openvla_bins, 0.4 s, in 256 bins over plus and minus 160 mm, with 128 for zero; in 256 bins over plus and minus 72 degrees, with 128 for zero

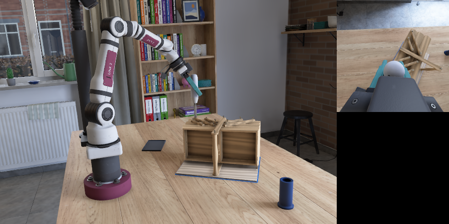R 131 -87 1311, 60 77 24, 9 23 -97, 34. Camera 523, -6 -97 -23

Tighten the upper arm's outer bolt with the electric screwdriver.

128 128 128 128 128 128 2
